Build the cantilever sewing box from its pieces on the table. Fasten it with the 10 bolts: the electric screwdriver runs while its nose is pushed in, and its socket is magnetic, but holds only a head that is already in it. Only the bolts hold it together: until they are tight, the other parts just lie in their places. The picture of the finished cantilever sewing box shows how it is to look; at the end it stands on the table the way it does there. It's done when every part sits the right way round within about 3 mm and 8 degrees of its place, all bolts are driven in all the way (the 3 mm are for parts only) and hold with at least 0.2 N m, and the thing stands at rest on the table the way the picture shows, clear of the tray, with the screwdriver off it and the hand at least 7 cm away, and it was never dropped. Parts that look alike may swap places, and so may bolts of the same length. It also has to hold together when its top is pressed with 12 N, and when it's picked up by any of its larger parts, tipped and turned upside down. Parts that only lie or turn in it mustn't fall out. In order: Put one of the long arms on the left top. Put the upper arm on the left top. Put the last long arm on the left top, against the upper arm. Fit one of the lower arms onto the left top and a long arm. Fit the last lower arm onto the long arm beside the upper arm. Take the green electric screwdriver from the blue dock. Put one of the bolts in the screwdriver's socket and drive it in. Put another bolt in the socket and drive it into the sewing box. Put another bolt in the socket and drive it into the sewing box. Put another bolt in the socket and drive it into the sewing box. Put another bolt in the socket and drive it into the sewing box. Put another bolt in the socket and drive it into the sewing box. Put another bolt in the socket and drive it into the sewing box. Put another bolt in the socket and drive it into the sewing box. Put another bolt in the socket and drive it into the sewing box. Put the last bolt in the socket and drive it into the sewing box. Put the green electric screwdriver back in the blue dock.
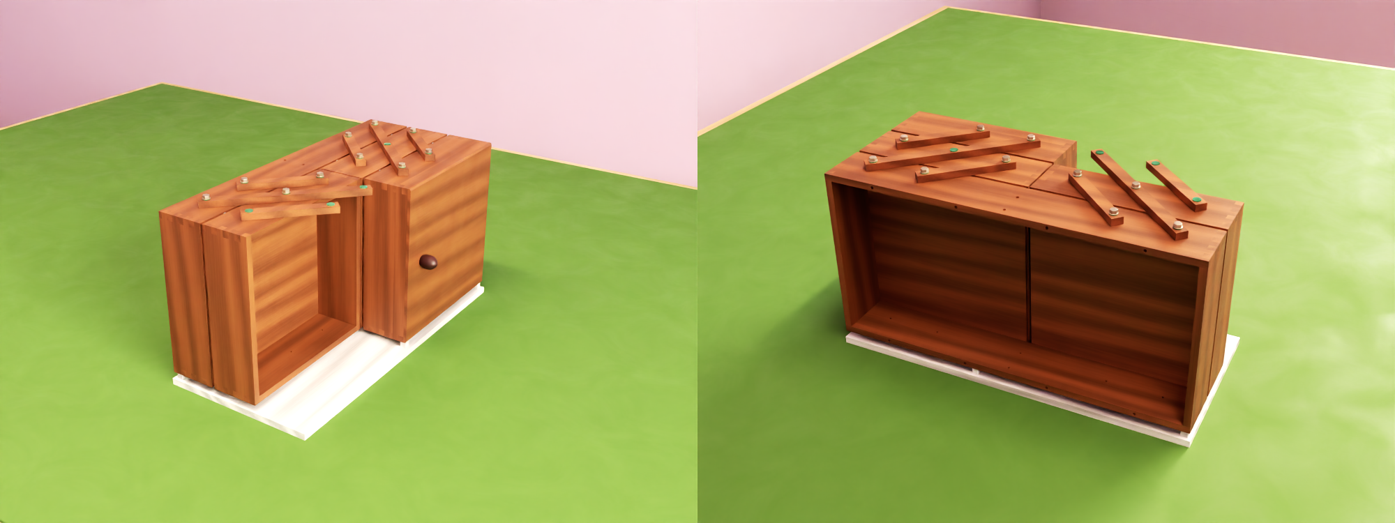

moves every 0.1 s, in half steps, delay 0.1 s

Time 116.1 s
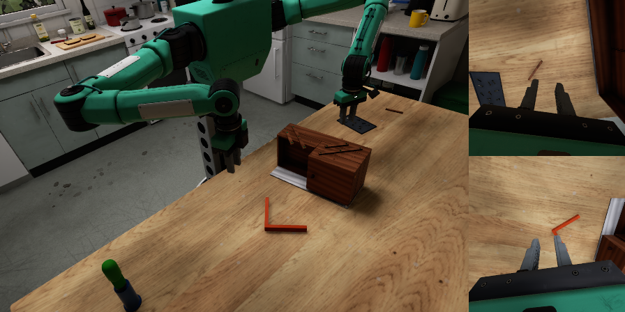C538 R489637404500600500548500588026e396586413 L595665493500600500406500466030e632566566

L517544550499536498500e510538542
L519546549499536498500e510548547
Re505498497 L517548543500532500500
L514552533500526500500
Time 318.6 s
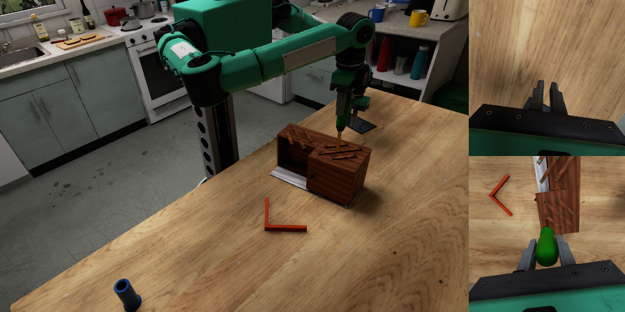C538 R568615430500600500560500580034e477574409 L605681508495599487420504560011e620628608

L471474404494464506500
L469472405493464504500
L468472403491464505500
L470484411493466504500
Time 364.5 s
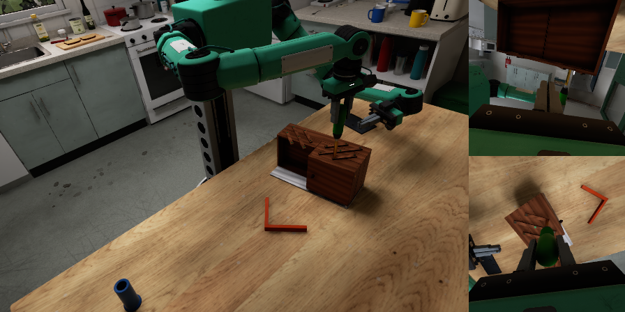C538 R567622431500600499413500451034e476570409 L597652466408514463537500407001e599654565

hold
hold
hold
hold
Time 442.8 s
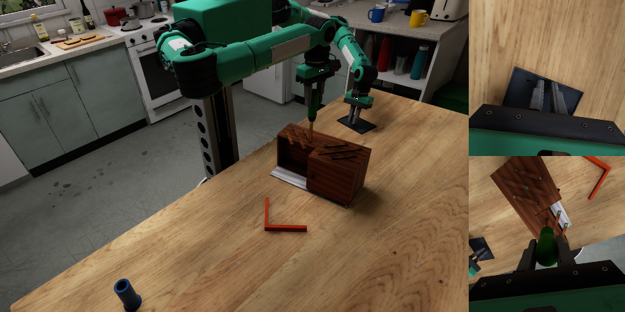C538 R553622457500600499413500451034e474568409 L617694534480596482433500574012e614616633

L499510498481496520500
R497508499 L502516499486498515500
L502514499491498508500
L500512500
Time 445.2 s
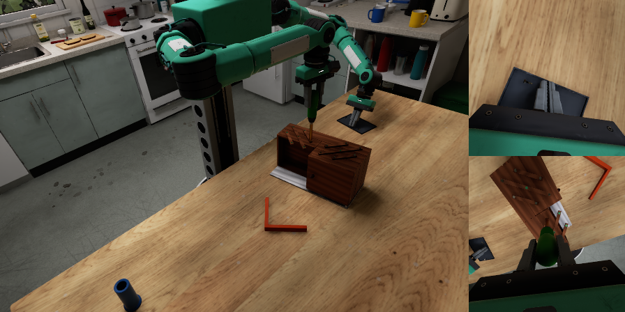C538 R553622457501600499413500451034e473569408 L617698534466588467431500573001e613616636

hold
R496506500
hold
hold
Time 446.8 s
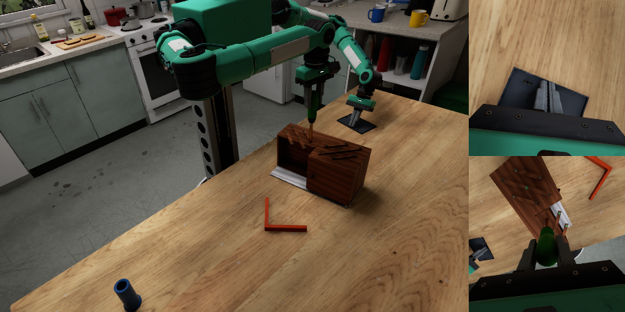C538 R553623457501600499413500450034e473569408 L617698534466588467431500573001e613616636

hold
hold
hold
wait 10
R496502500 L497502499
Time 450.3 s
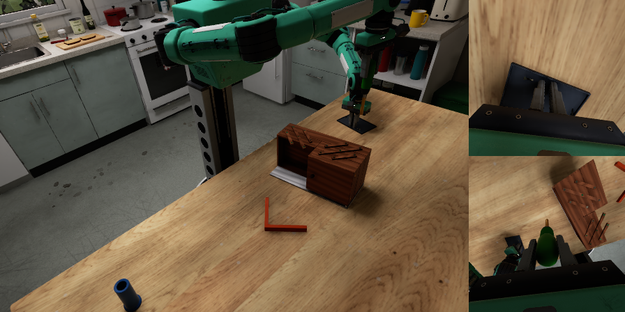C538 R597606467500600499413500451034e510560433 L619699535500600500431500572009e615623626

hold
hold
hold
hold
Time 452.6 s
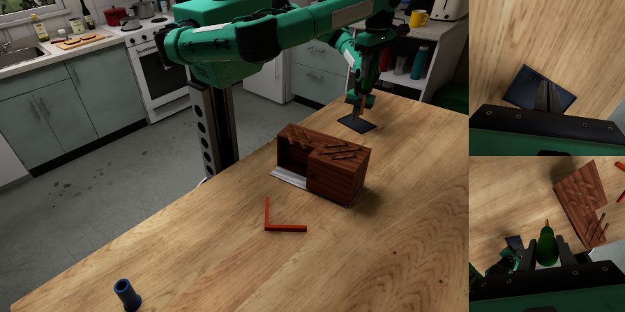C538 R597606467500600499413500451034e510560433 L617688529487599497416491554001e616624623

L490484471499468519500
L489484469501468518500
L490482471503468517500
L490480471504468519500
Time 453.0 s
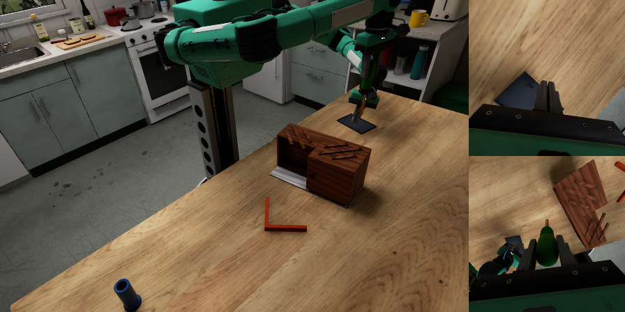C538 R597606467500600499413500451034e510560433 L615685523475597492408479532001e616627620

L490480471505468520500
L489482469505468520500
L490482471506468519500
L490482471506470519500
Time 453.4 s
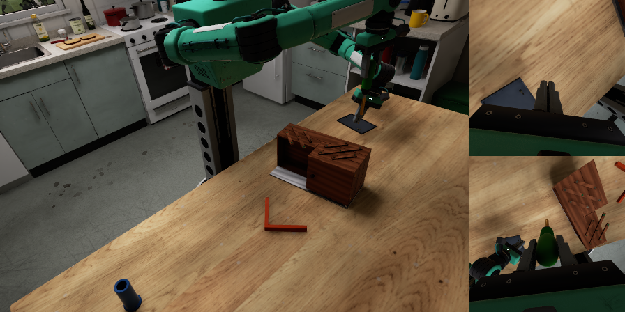C538 R597606467500600499413500451034e510560433 L613682517463592488407464508001e616630615

L490480471507470521500
L490480471508470523500e501508474
L490482471510470522500
R496496500 L489482472510472522500
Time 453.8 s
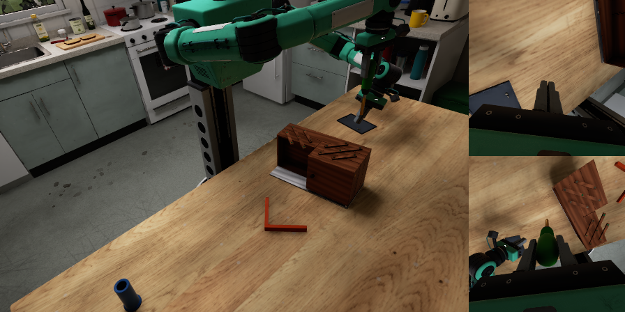C538 R597606467500600499413500451034e510560433 L612678510452586484415450485001e616633610

L490482474510472522500
L492482474513472523500
L489482472513474523500
L488482470513474523500
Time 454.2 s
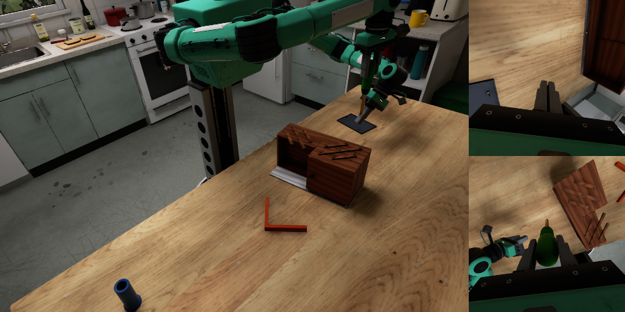C538 R597606467500600499413500451034e510560433 L610674505442579480430439463001e616635605

L490480471516474523500
L490480471517476525500
L490480471517476525500
L491480473517476525500
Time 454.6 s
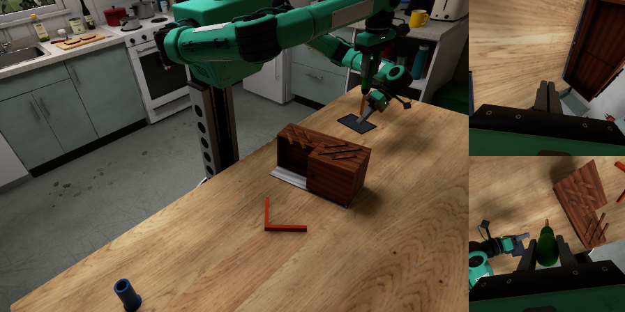C538 R597606467500600499413500451034e510560433 L609671498433570476450433445001e615637599

L494478473516478523500
L493480472518480524500
L493480472519480526500
L491480473519480526500
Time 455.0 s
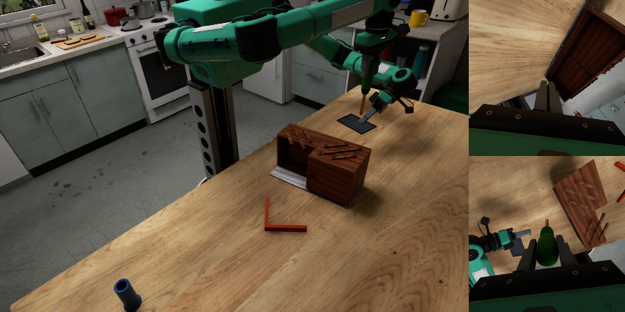C538 R597606467500600499413500451034e510560433 L608667492425560473473435429001e615639594

L491478473519482526500
L490478471521482525500
L489480472521484525500
L490480474522484527500
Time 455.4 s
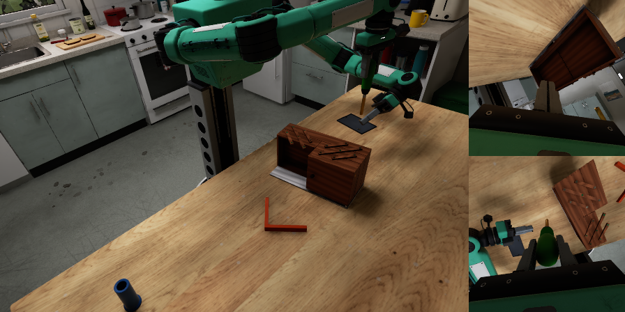C538 R597606467500600499413500451034e510560433 L607663486418549470496443418001e614640588

L491478473522486527500
L493476472522486527500
L493480472522488527500
L494480473525488527500
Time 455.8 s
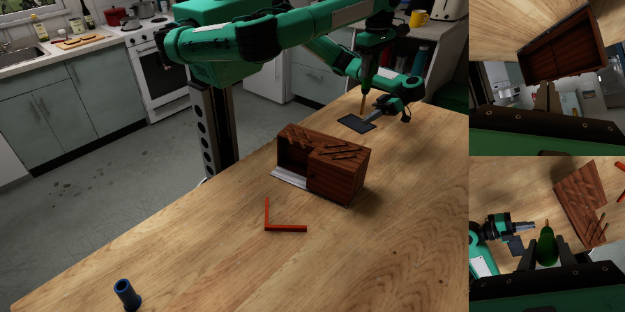C538 R597606467500600499413500451034e510560433 L605659480413537468515459410001e614641582

L494478473525490527500
L491478473522490527500
L485478469523490528500
L478482469524490526500
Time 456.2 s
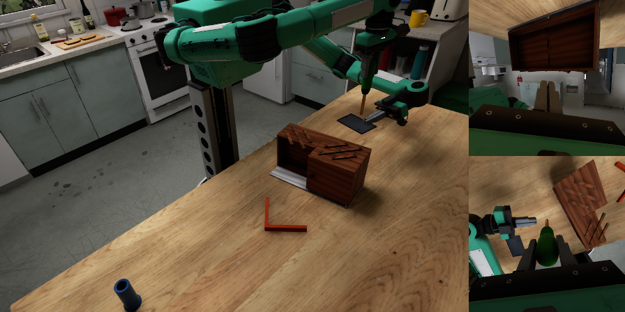C538 R597606467500600499413500451034e510560433 L604655474409524467529480406001e613642576

L468486468519492521500
L466492473512494514500
L472496484506498506500
L482498492
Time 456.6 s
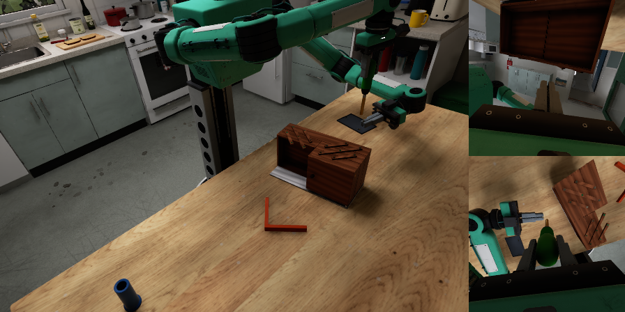C538 R597606467500600499413500451034e510560433 L599652467408515464536499407001e610644572

hold
hold
L497498502
hold
hold
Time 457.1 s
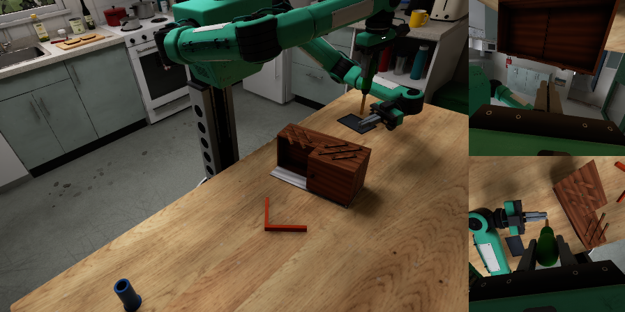C538 R597606467500600499413500451034e510560433 L597652466408514464536500407001e609645571

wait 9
R499504498
R500514496
R500524496
R499528494
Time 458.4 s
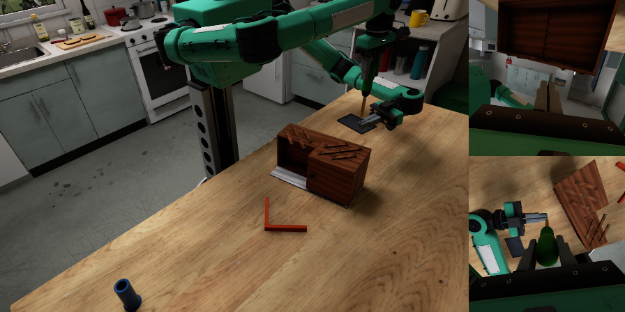C538 R597608467500600499413500451034e510560433 L597652466408514464536500407001e610645571

R500522496
R499512498
R498506501
R497506502
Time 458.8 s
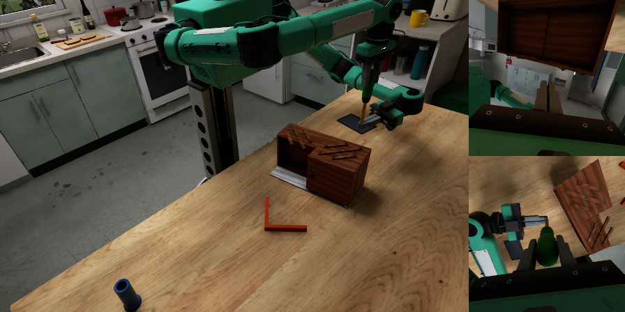C538 R598613466500600499413500451034e510563432 L597652466408515464536500407001e610645571

R496508500
R496508500
R496508500
R496508500
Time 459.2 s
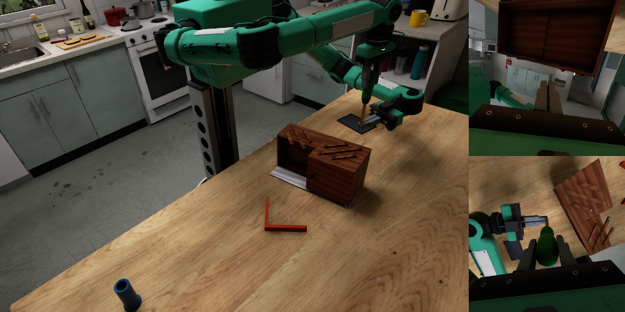C538 R598614466500600499413500451034e510564432 L597653466408515464536500407001e610645571

R496508500
R496508500
R496508500
R497508499
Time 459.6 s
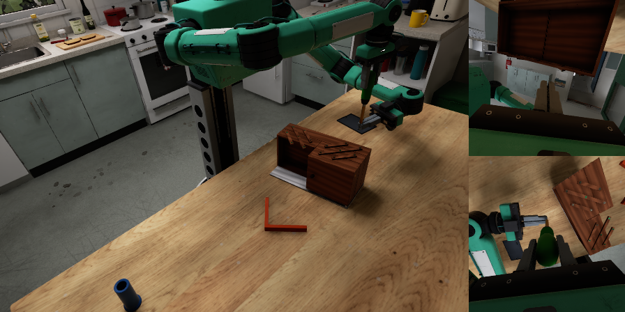C538 R598615466500600500413500451034e510564432 L597653466408515464536500407001e610645571

R497504499
R498498501
R498494501
R496494500
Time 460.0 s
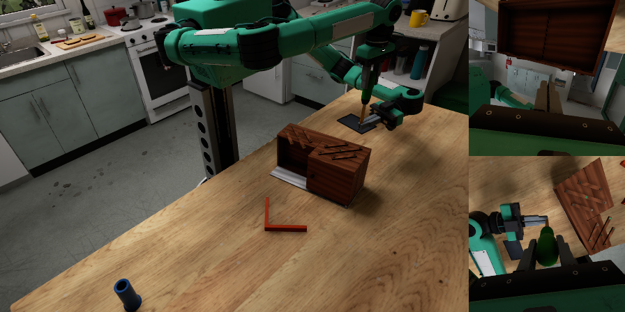C538 R598614466500600500413500451034e511564432 L597652466408515464536500407001e610645571

R496496500
hold
hold
hold
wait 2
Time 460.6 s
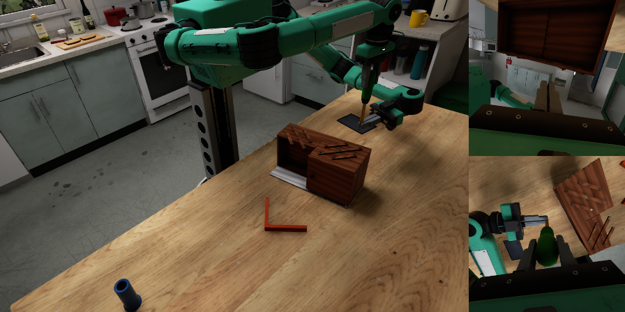C538 R598614466500600500413500451034e510564432 L597652466408514464536500407001e610645571

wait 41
L498498501500500500514
L498498501500500500509
hold
hold
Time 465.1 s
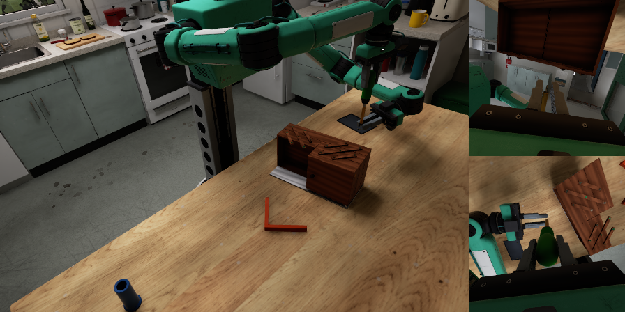C538 R598614466500600499413500451034e510564432 L597652466408514464536500407010e610645571

R496494500 L498496501
R498486501 L506496506
R498478501 L515496514499502498500e512488500
R497468502 L525504527496508489503
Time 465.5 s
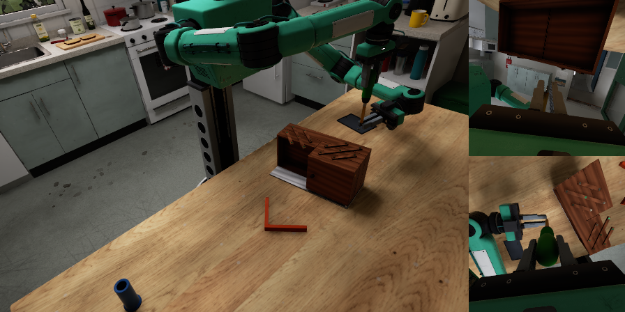C538 R598613466500600499413500451034e511563433 L598652467408514464536500407010e610645571

R494464501 L528512537494514481500
R483470503 L522518543492520474495
R469484506 L514522545490522471500
R445496508 L509522541490522471500
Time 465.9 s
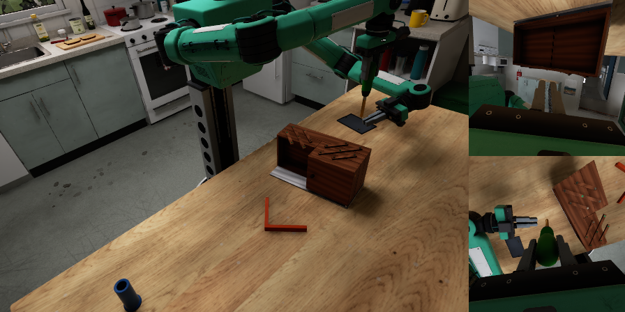C538 R596607467500600499413500451034e510560433 L604655475407527474525490404007e614641573

R424504511 L509524541492522470500
R407508511 L509524541492522470500
R401510512 L509522541490522471500
R400510515 L509522541491522473500
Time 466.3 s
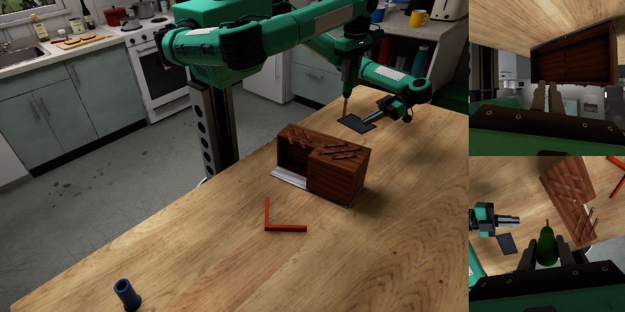C538 R580609469501600499413500451034e500560424 L607661484412545486506480402007e616637576

R402510518 L509522541493522472500
R405508519 L512524541492522470500
R411506518 L510524542490522471500
R426508515 L511522544490522471500
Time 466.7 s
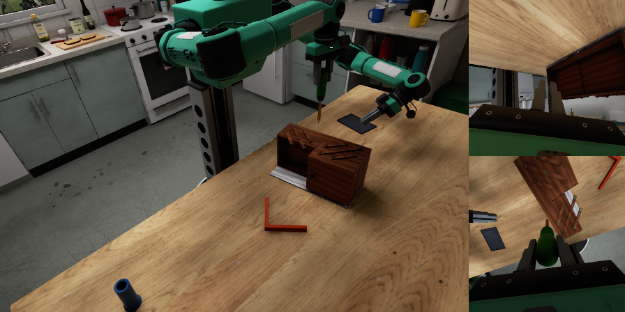C538 R560611472501600499413500451034e488561416 L610667492422562496485475404007e619634581

R444512511 L509522543490522471500
R467516507 L512522541491520473500
R484514504 L514522540491520473500
L514520540490522471500
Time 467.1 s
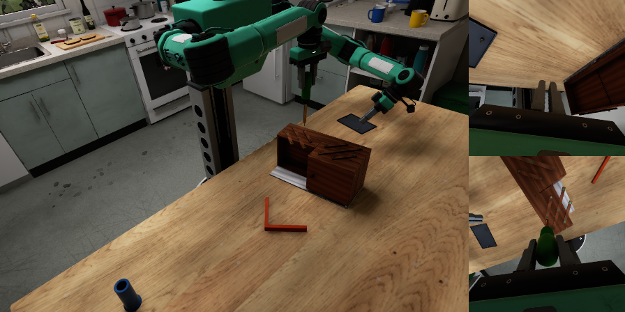C538 R550615474501600499413500451034e481562412 L613672501436577502465474410007e620632589

L509518541492522470500
L509518541493522472500
L513520539491522473500
L516522537490522471500
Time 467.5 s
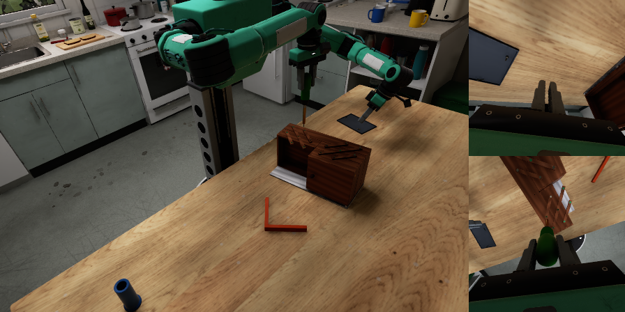C538 R550615474500600500413500451034e481563412 L616676510455589506445478419007e621629597

L516520537490520471500
L516516537491520473500
L516516537491522473500
L514520536490522471500
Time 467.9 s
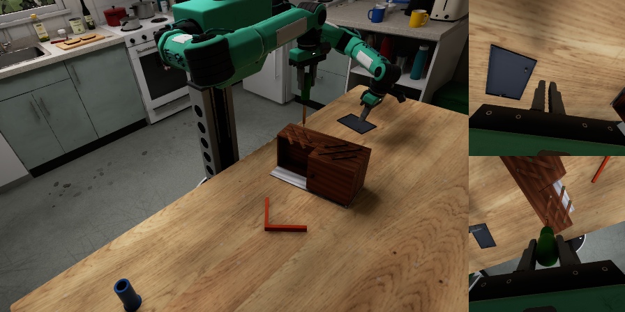C538 R550615474500600500413500451034e481563412 L620681518476597505429486431007e621625606

L511524535490520471500
L513528534491520473500
L511532531494516478500
L504528519498510488500
